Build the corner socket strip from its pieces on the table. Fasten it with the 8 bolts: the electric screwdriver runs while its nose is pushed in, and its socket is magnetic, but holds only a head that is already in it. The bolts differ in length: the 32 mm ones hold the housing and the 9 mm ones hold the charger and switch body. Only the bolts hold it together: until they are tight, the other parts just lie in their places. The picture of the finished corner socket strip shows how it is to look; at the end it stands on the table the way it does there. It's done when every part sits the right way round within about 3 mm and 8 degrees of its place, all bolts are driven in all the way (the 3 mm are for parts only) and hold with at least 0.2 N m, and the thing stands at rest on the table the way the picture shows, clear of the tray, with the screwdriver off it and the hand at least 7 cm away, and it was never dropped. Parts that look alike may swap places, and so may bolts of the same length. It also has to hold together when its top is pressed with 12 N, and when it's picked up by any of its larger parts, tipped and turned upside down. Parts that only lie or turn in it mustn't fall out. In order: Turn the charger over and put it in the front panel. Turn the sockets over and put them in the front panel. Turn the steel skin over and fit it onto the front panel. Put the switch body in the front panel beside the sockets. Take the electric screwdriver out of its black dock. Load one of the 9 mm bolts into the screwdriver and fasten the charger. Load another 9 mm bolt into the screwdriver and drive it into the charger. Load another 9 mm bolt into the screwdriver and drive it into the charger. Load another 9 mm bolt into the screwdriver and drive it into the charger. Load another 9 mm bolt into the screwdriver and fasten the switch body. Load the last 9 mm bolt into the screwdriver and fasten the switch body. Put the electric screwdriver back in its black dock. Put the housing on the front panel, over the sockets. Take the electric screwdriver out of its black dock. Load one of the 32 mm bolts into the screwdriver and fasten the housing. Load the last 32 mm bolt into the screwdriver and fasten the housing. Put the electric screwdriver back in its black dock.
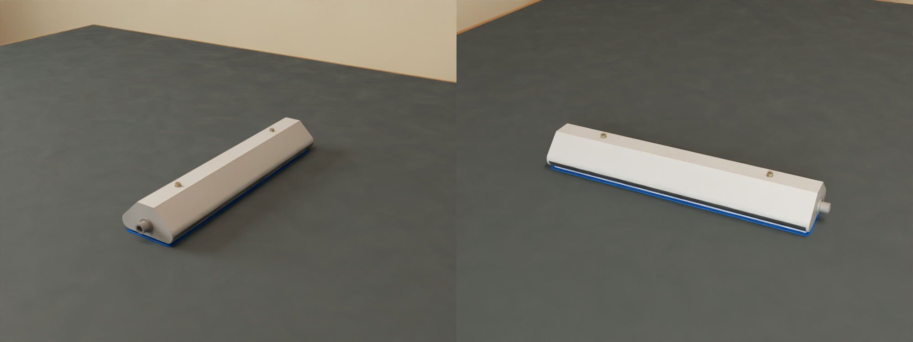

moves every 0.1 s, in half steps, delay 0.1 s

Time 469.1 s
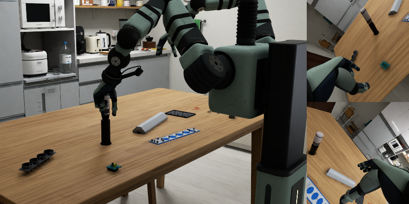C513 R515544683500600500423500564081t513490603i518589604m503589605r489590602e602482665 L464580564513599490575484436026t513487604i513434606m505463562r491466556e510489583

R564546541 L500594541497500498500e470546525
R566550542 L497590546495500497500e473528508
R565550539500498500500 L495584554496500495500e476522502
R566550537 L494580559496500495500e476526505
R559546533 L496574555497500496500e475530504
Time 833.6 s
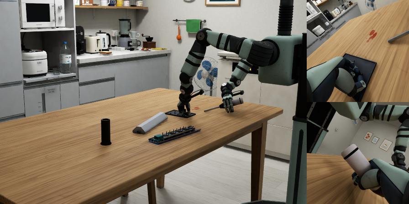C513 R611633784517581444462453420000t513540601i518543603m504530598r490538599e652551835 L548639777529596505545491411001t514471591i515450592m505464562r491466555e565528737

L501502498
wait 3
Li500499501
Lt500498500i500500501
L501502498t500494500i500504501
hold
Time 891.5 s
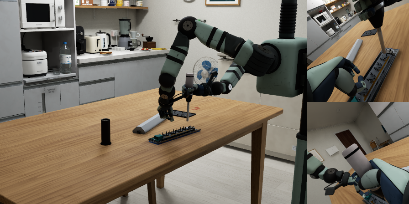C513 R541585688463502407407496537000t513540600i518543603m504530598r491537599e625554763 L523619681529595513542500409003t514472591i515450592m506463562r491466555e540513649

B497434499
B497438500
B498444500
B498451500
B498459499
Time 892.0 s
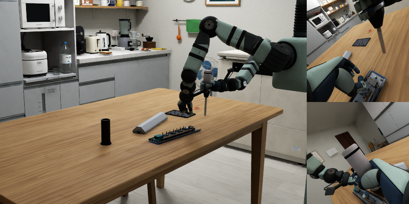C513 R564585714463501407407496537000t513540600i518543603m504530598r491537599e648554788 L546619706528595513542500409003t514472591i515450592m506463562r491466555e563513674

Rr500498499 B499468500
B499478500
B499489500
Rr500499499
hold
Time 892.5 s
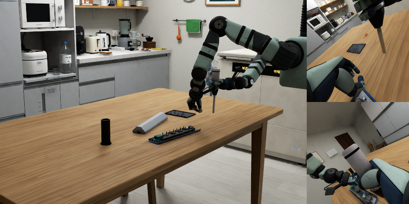C513 R575585726463501407407496537000t513540600i518543603m504530598r490537599e658554799 L557619718528595513542500409003t514472591i515450592m506463562r491466555e573513685

Rr500499500
Rr500499500
hold
hold
hold
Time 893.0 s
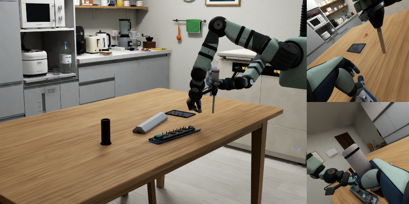C513 R574585725463502407407496537000t513540600i518543603m504530598r490538600e658554799 L556619717529595513542500409003t514472591i515450592m506463562r491466555e573513685

hold
hold
hold
hold
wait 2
Rr501498499
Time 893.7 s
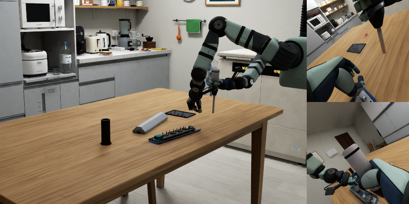C513 R574585725463502407407496537000t513540600i518543603m504530598r490538599e658554799 L556619717529595513542500409003t514472591i515450592m506463562r491466555e573513685

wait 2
Lt500499500
R504492500504498500500 L503494504
R505488498507494499500 L501490507
R507488492514486499500 L498488515500498500500
R509494489522478498500 L496492523499496502500
R512502486525474500500 L495496529497492501500
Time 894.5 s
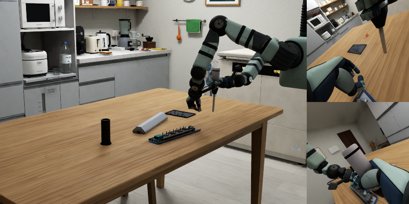C513 R575584723470508405405494530000t513540600i518543603m504530598r490537599e658550799 L555618719529595513543500410002t515471591i515450592m506463562r491466555e574512686

R519508487527474501500 L495496534497492501500
R523512488528472504500 L492496539497492501500
R526512490527472506500 L490498542498490499500
R529516493528472507500 L490500547498490499500
R532516495526472510500 L489500549497490501500
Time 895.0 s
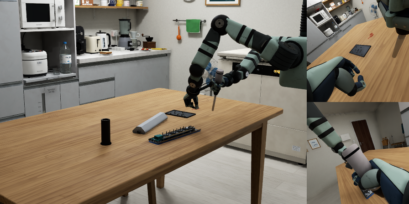C513 R580588720491528405401488506000t513540600i518543603m504530598r490537599e655541798 L553617728528595513549498413002t515471591i515450592m506463562r491466555e576511691

R537518500525472512500 L489500549497488501500
R540522502525472512500 L490500547499488502500
R543524506524472514500 L487500548499490502500
R543526508523472515500 L487502548497490501500
R542530512521472519500 L489504549497490501500
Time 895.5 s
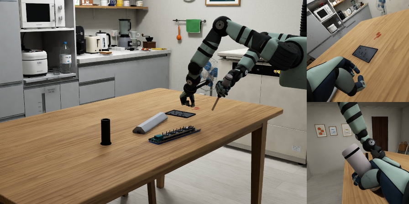C513 R590595721510549413405479478000t513540600i518543603m504530598r490537599e654535796 L549618741526595514557496418002t515471591i515450592m506463562r491466555e579513698

R542532515520472521500 L491504548497490501500
R544536516519472520500 L491506548498488499500
R545538518518472521500 L491510545498488499500
R545544523515472522500 L491514545497490501500
R543546526514472524500 L492516543497490501500
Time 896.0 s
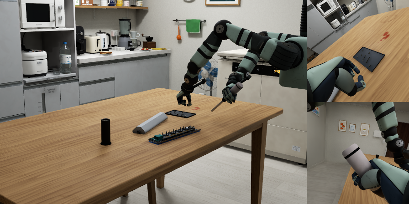C513 R602606726519567429421468448000t513540600i518543603m504530598r490537599e654534795 L545621755526596514566493425002t515471591i515450592m506463562r491466555e581517704

R541548530512472523500 L493520542497490501500
R538548530511472525500 L493524537498490499500
R535550531509472525500 L494526531498490499500
R532548532508472527500 L494526522499492502500
R531548531506476526500 L497524514499494502500
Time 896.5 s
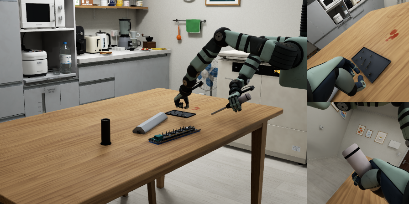C513 R612620735519578440445458428000t513540600i518543603m504530598r490537599e653540795 L542627765525596514572491431002t515471591i515450592m506463562r491466555e583526710

R526546528503478523500 L501522507
R515544518501484514500 L503520502
R505540507 L502516501
R502528501 L501510498
hold
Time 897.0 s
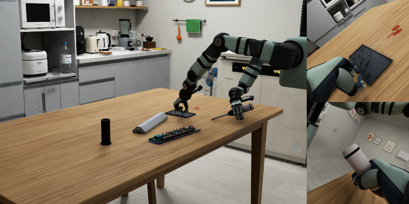C513 R615633740516581444462452421000t513540600i518543603m504530598r490537599e653552795 L542633767525596514573491433002t515471591i515450592m506463562r491466555e582532711

hold
hold
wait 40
L504500500500502500500
L507506504500504500500
L510510506501508498500
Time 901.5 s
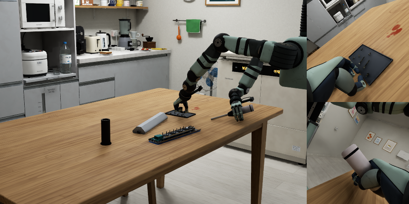C513 R615633740516581444462452420000t513540600i518543603m504530598r490537599e653553794 L542633767525596514573491432002t515471591i515450592m506463562r491466555e582533711

L512514507501508498500
L508514507502508501500
L507516504500506500500
L503514502
L503512499
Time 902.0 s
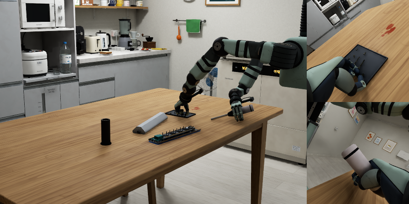C513 R615633740516581444462452420000t513540600i518543603m504530598r490537599e653553794 L544637769526596513568491428002t515471591i515450592m506463562r491466555e582537711

L501506498
L501502498
hold
L504502497
Li500499501
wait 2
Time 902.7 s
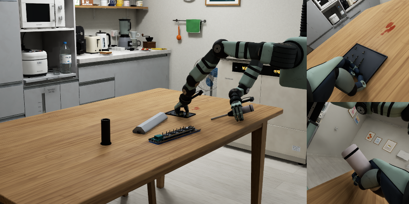C513 R615633740516581444462452420000t513540600i518543603m504530598r490537599e653553794 L544639769526596513568491428001t515471591i515451591m506463562r491466555e582539711

hold
Lt500497500i500503501
L503504499t500495500i500504501
Li500504501
Lt500496500i501505500
L504500497t500498500i500502500
L504506497t500499499i500502499m500500499
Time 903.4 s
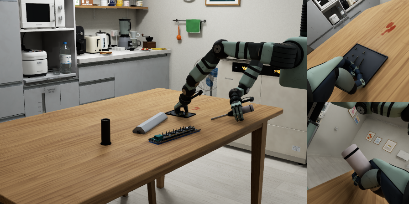C513 R615633740516581444462452420000t513540600i518543603m504530598r490537599e653553794 L543639769526596513568491428000t515466591i516455592m506463562r491466555e582540711

L504504497t500497497i500503497m500500497r500500498
hold
L504498497t501496498i501504498m500500497r500500497
L504490497m500500497
L501482498r500500498
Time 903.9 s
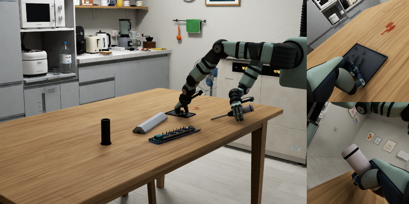C513 R615633740516581444462452421000t513540600i518543603m504530598r490537599e653553794 L544639769526596513568491428000t515466590i516455591m506463559r491466552e582540711

L501476498t500496498m500500497r500500498
L501476498r500500498
L503482499m500500497r500500498
L503488499r500499498
L503492499
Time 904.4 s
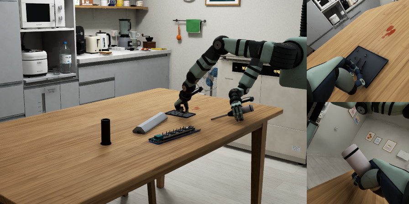C513 R615633740516581444462452420000t513540600i518543603m504530598r490537599e653553794 L543634769526596513568491428000t515466590i516455591m506463555r491466550e582535711

Lm500499499
Lr500499499
Rt509524486
Lr500499499
Rm500497498 L506498497502506501500
L513498493503512499500
L520500488505518498500
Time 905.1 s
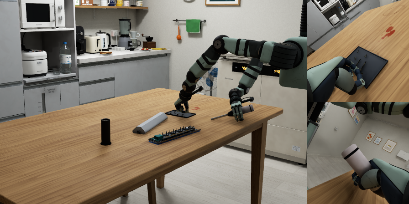C513 R615633740516581444462452421000t513540600i518543603m504530598r490537599e653553794 L544634769526596513567491426000t515466590i516455591m506462553r491464548e582535711

L528500486506526497500
L535500483506530497500
L538498482506534497500
L539498483507534495500
L538500482506536494500
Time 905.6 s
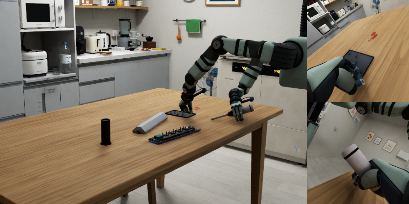C513 R615633740516581444462452420000t513540600i518543603m504530598r490537599e653553794 L550634766531594511551494414000t515466590i516455591m506462553r491464547e580535709

L537502484506536494500
L537502487506536494500
L538504485504534493500
L538504482504534493500
L538504482504536493500
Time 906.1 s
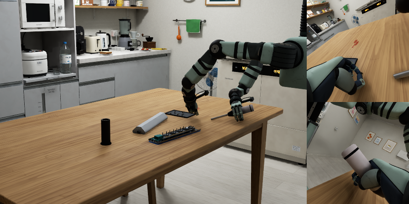C513 R615633740516581444462452421000t513540600i518543603m504530598r490537599e653553794 L560635762538592505520497402000t515466590i516455591m506462553r491464547e577540706

L538502482504536493500
L537504484502532492500
L533508486501530494500
L529510489502522497500
Rm500498498 L526514490502512497500
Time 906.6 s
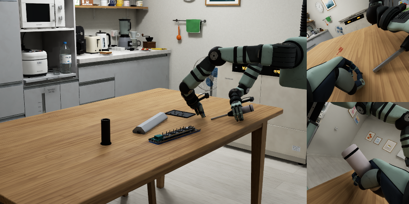C513 R615633740516581444462452420000t513540600i518543603m504530598r490537599e653553794 L570637758544589494486500401000t515466590i516455591m506462553r491464547e576548704

L521512491
hold
hold
hold
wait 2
Rm500498499 L503500499
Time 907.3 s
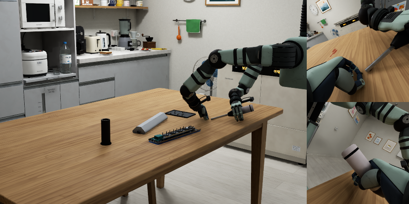C513 R615633740516581444462452421000t513540600i518543603m504530597r490537599e653553794 L573639756545589492481501402000t515466590i516455591m506462553r491464547e577551704

L503502499
L503502499
L503502499
hold
hold
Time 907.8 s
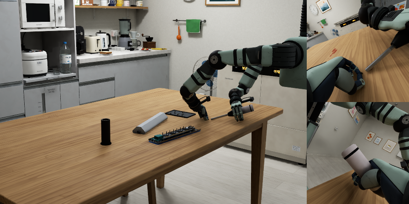C513 R615633740516581444462452420000t513540600i518543603m504530598r490537599e653553794 L573640756545589492481501402000t515466590i516456591m506462553r491464547e577552704

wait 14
R498498499
R493498501 L504502497
R489498503
R489498503 L504500497
R489498503
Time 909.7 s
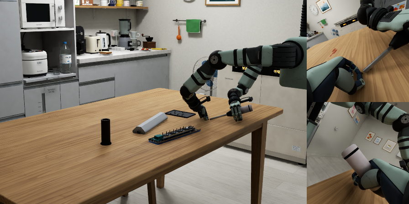C513 R614633740516581444462452420000t513540600i518543603m504530598r490537599e653554794 L573640756545589492481501402000t515466590i516455591m506462553r491464547e577552704

R490498501 Lt501497499
R489498503
R486498504 L504500497
R486498504
R486498504
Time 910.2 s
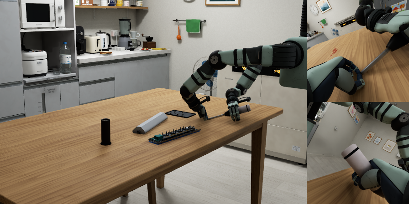C513 R611634741516581444463452420000t513540600i518543603m504530598r490537599e653556794 L573640757545589492481501402000t515466590i516455591m506462553r491464547e577552704

R488496505
R491496504 L508502498
Rt508524486
L511500497m500500501r500500501
L511502497
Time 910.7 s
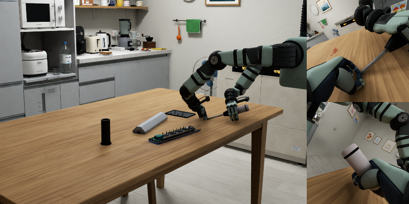C513 R609633741516581444463452420000t513540600i518543603m504530598r491537599e653557793 L572640757545589492481501402000t514466590i516455591m506462553r491464547e577552704

hold
hold
hold
hold
Lt501499500i500504498
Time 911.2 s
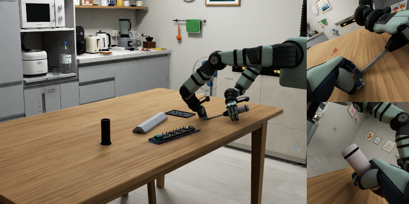C513 R609633741516581444463452420000t513540600i518543603m504530598r491537599e653557793 L572640757545589492481501402000t514466590i516455591m506462554r491464548e577552704

Li500501499
R497498501 Lt500501500i500499500
hold
Lt500502500i500499500
Li500499500
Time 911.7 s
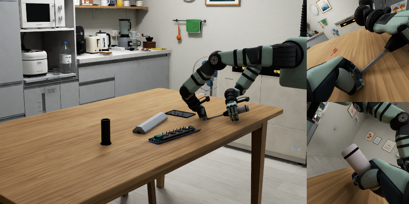C513 R609634741516581444462452420000t513540600i518543603m504530598r491537599e653557793 L572640757545589492481501402000t514466589i516454591m506462554r491464548e577552704

Lt500503501i500498500
R499496502 Li500498501
R500496500 Lt501504502i500498501
R504498500
R508498498 Lt502504502
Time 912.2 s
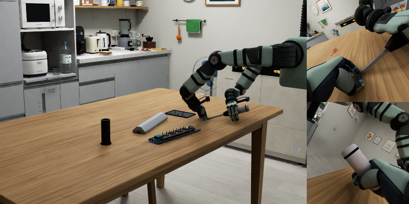C513 R610634741516581444462452420000t513540600i518543603m504530598r491537599e653557793 L572640757545589492481501402000t513467589i516452591m506462554r491464548e577552704

R514496496 Lt502504502i500499501
R516496495
R522498494
R522498494
R514496496 Lt500502502
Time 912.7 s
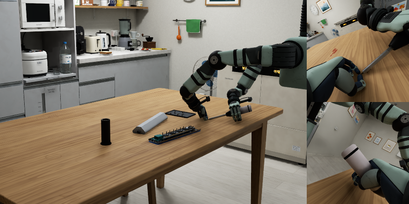C513 R614634740516581444462452421000t513540600i518543603m504530598r491537599e653555794 L573640757545589492481501402000t515469590i516452591m506462554r491464548e577552704

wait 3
Lt499501501
hold
R503498499
hold
hold
R503496499 Lt499500501
hold
hold
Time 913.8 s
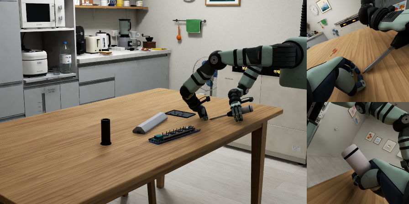C513 R615634740516581444462452421000t513540600i518543603m504530598r491537599e653554794 L573640757545589492481501402000t515469590i516452592m506462554r491464548e577552704

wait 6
Li500500499
Lt498500500
Li500501500
hold
hold
hold
hold
Lt499499501
hold
Li500499500
Lt499499500
hold
R503484499 L503498499
R501466498 L499490502
R495450493501506494500 L495482502i500501500
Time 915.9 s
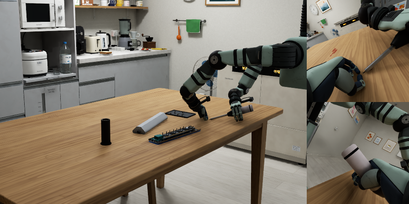C513 R615633740516581444462452421000t513540600i518543603m504530598r491537599e653553794 L573640756545589492481501402000t514468590i516452592m506462554r491464548e577552704

R488444480501516487500 L489474499t500501500i499500500m500501503r500501502
R483442470500522479500 L489470496499498502500t501501500m500501504r500501504
R477440467498524476500 L487464495501494503500i500499500m500501506r500501505
R474440469495526476500 L489460491501490503500t501501501m500500502r500501504
R471442470492526477500 L491456488501488503500m500500502r500501503
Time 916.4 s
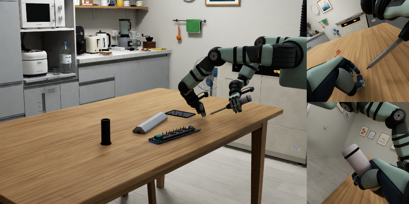C513 R611619734520578441445459427000t513540600i518543603m504530598r491537599e652540795 L570634756545589493483500401000t514469590i515451592m506463558r491465552e576547704

R469442473492526477500 L493454484500486504500m499500503
R467440477490526476500 L494452483500484504500
R465440480489526478500 L495452481500484504500m500500502r500500501
R464442482488526480500e509488508 L497452477500484504500e512446502
R463446484486526481500 L497452473500486504500
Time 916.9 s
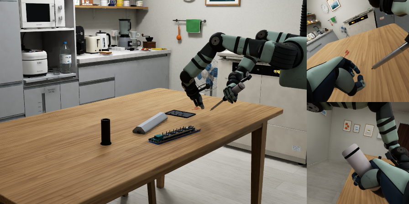C513 R602604727520568430422468447000t513540600i518543603m504530598r491537599e654531795 L567622753542591499496500400000t515470591i516451592m505464562r491466555e577530704

R464446487485526482500 L496454470500486504500t500501500
R465448489483526481500 L494458467500484504500t500502500i500499500
R465452492482526483500 L494466462498484503500
R465454497481526485500 L491472458499486502500
R465454497480526487500 L490476456501486503500
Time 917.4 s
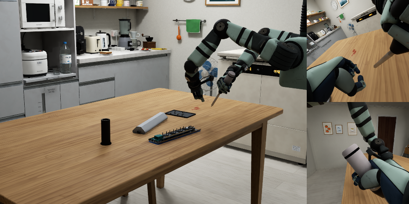C513 R592590723514553416407478471000t513540600i518543603m504530598r491537599e656529796 L565611745538592504511500401002t515471591i516450592m506464562r491466555e581515702

R465460497480526487500 L488482452500484504500
R468464496479526488500 L489488450498484503500
R471466498478526490500 L489492450498484503500
R475470500477526492500 L491496451498486503500
R477476503476526493500 L491500454498486503500
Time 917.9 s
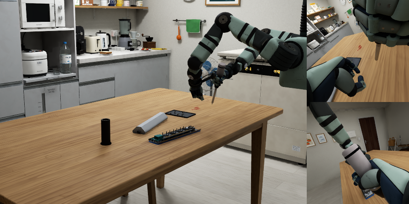C513 R582580722500536407401486495000t513540600i518543603m504530598r491537599e657531798 L561607734535593508523500403002t515472591i516450592m506464562r491466555e581508696

R478482506475528495500 L490502456498486503500
R482486508477528496500 L492502461498486503500
R489490508476526498500 L495502465498488503500
R492496509478524499500 L495500468498490503500
R496502511479522500500 L497500473499492502500
